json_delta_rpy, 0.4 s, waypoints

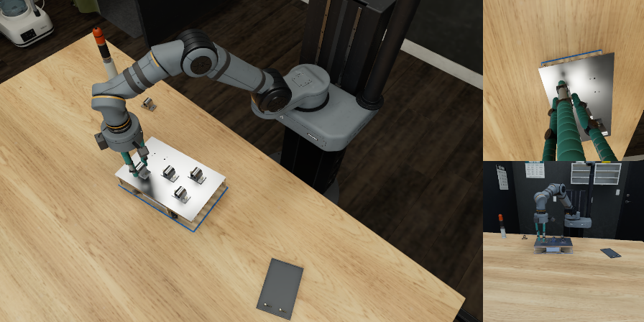R 599 -233 104, 0 0 -100, -76 -65 0, 34. Base. Camera 866 438 1080, -42 -38 -83, -67 74 0

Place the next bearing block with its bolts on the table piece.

{"arm": {"position": {"x": -2.2, "y": -0.6, "z": -1.0}, "rotation": {"roll": 0.2, "pitch": 0.0, "yaw": 0.0}, "grip": 0.19}, "base": {"forward": 0.0, "left": -0.6, "turn_left": 0.0}}
